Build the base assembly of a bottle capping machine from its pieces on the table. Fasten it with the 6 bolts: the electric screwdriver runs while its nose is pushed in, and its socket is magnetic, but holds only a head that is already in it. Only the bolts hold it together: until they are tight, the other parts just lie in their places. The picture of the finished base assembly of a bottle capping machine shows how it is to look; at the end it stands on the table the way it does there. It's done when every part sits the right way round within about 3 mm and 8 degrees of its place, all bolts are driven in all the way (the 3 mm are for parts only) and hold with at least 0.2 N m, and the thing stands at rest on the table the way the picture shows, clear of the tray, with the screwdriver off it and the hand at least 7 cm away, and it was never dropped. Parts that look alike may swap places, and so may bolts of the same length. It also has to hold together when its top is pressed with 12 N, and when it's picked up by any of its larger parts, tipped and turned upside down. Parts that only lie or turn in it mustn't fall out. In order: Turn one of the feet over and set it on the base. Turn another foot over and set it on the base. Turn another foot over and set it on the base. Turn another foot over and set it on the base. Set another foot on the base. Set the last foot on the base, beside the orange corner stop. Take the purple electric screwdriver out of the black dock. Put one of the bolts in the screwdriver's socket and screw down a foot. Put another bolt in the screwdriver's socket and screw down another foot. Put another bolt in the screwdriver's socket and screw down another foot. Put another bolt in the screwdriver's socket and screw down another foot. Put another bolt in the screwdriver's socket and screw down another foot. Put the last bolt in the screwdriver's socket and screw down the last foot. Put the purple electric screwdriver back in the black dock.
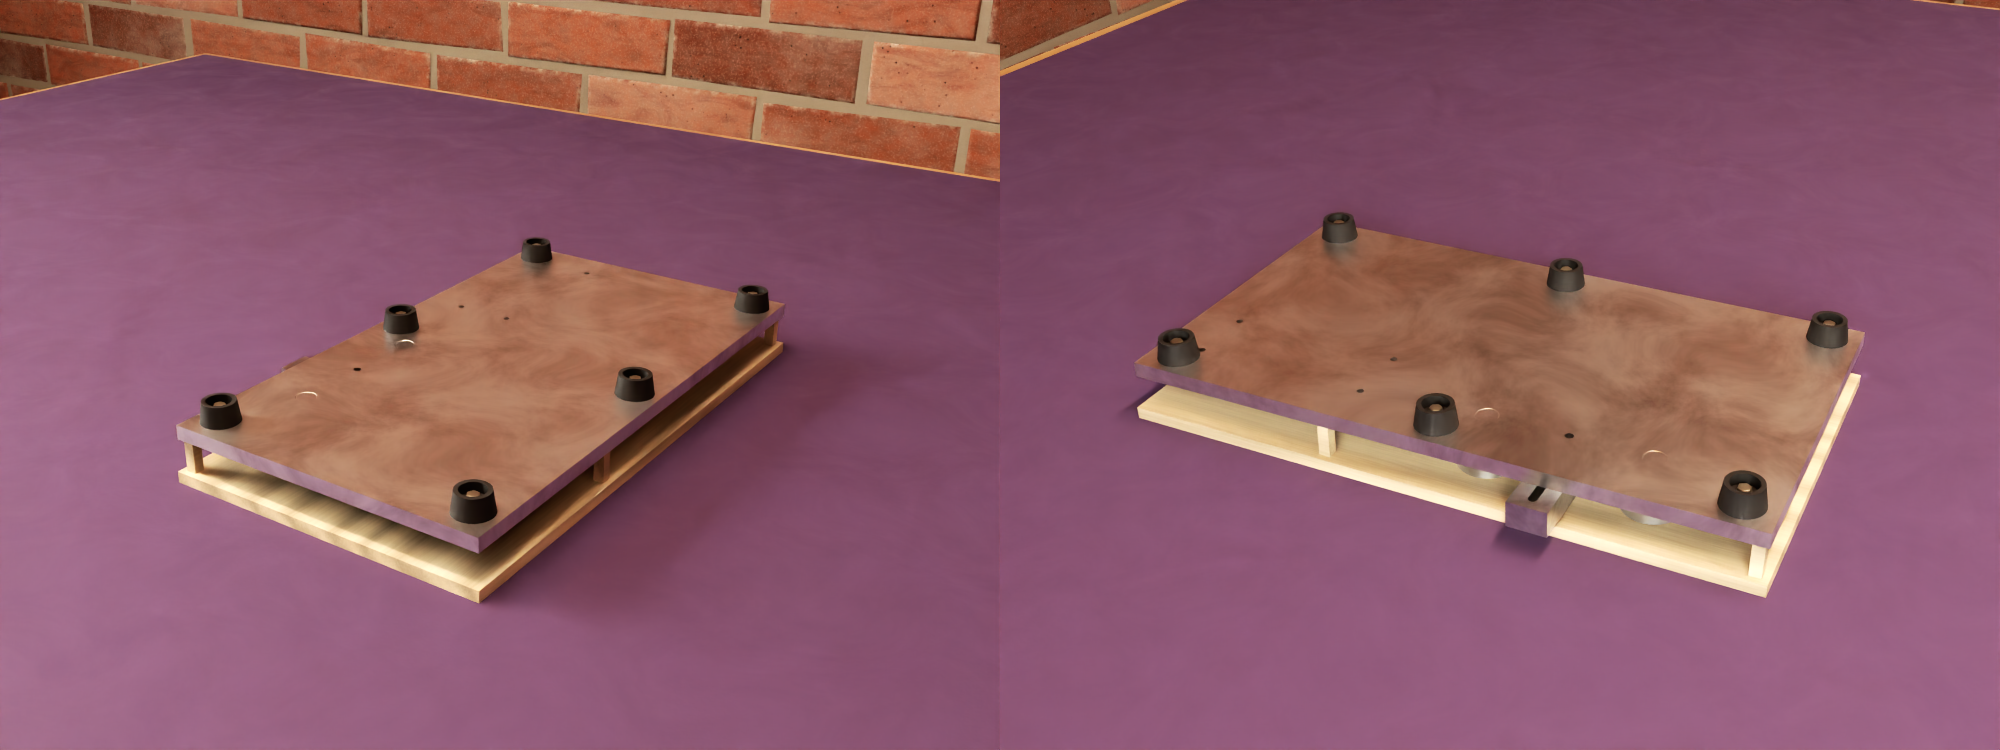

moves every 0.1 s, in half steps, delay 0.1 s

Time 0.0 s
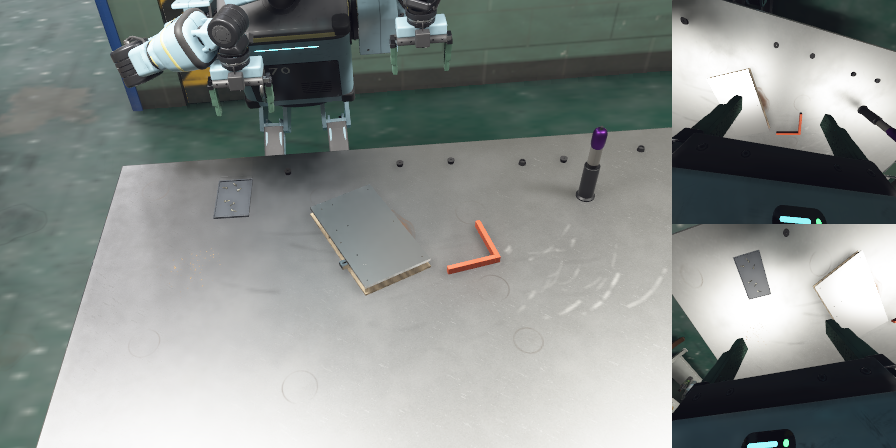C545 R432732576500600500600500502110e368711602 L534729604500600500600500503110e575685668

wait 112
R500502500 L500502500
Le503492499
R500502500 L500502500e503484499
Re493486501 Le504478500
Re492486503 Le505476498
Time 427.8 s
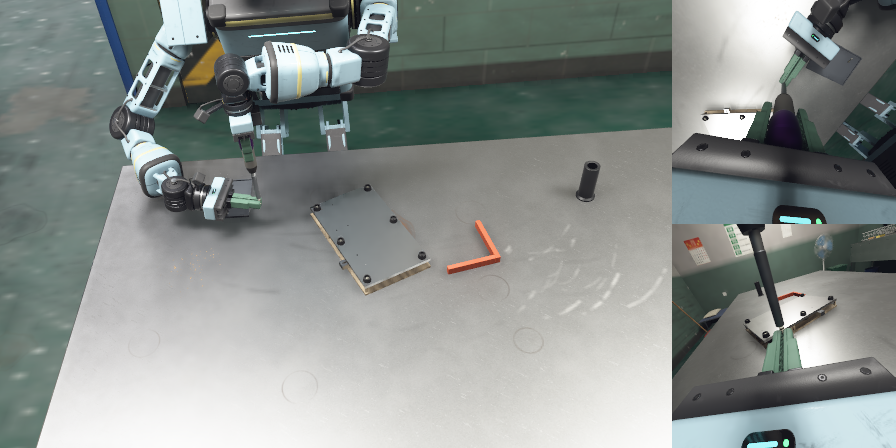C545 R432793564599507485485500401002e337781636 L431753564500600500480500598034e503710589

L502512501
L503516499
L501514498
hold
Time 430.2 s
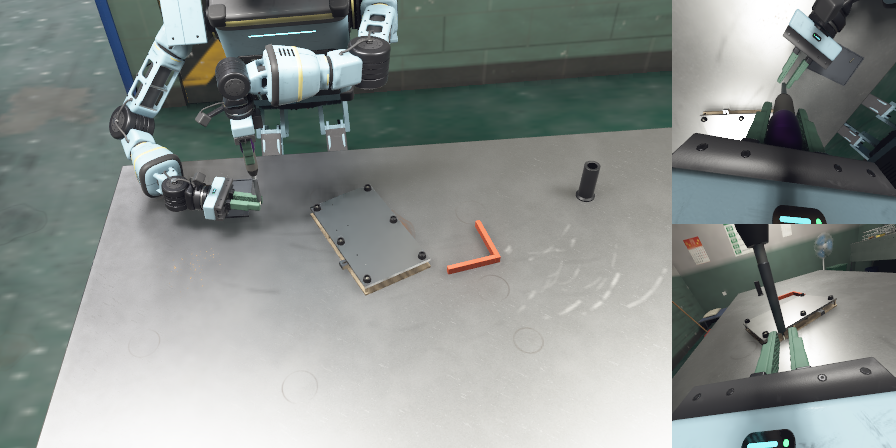C545 R433793564599508485485500401014e337781636 L431755564500600500480500598034e503711589

L500474500
L500476500
hold
hold
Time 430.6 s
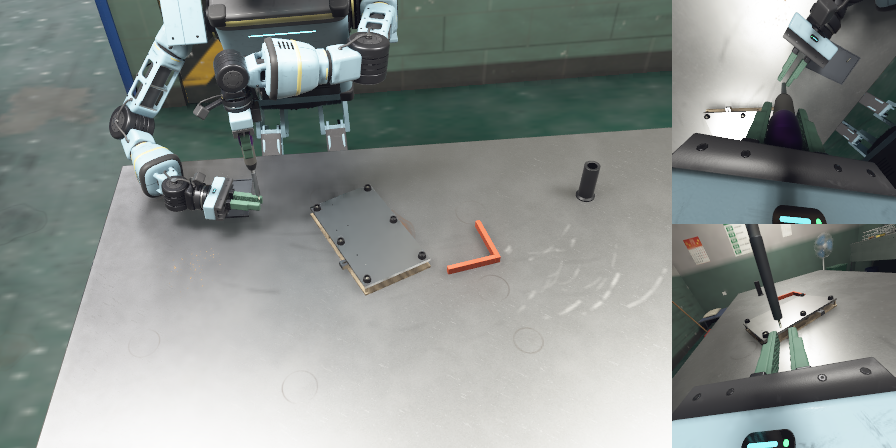C545 R433793564599508485485500401014e337781636 L431751564500600500480500598034e503709589

L500498500
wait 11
R499500502
R489498503
R476498503500500500495
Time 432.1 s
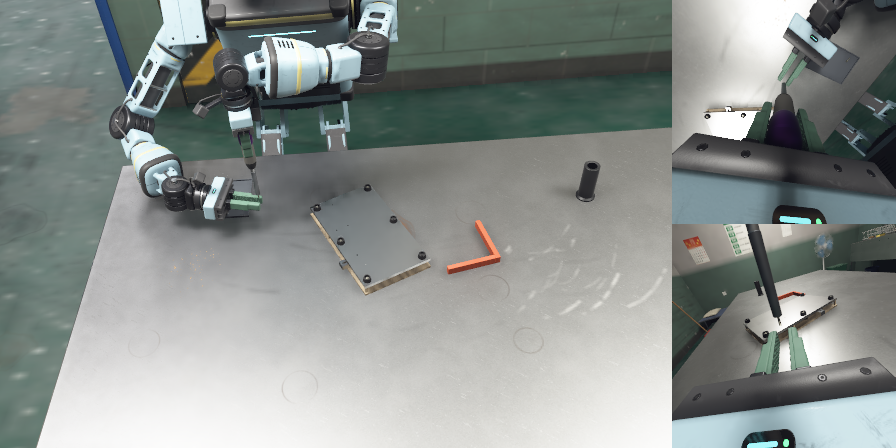C545 R432793564599508485485500401014e337781636 L431750564500600500480500598034e503709589

R460498508500500504500 L502498501
R448502513503500511500 L509498500
R452510522510502528500 L530502498
R461516531513502545500 L554508497
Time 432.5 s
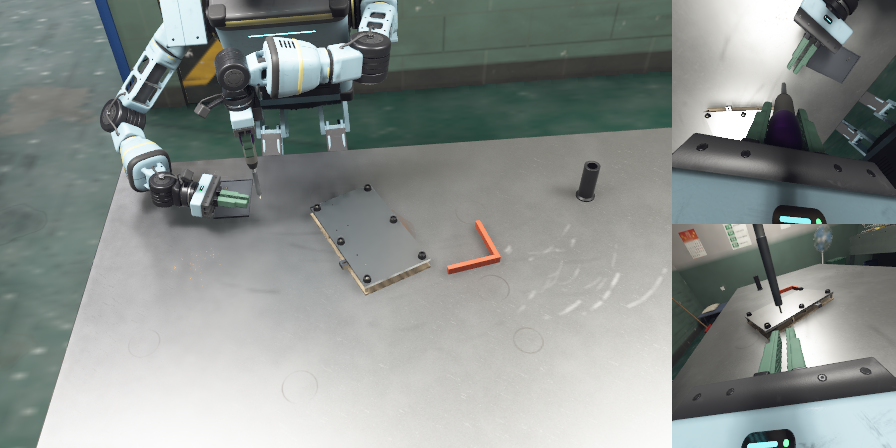C545 R423793566598515485485502401008e331778639 L433750564500600500480500598034e504709589

R472520537515502558500 L575512494
R477522540518502564500 L590512493
R474522541518504568500 L597512497
R471522541518506568500 L598512499500500500500
